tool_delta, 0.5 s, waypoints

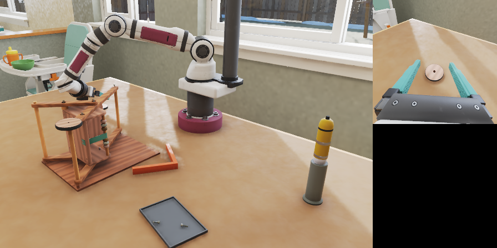R -382 442 1323, 21 48 85, 96 4 -26, 76. Camera 1261, 0 40 92, 100 0 0

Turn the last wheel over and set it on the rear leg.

R490499513501501495500
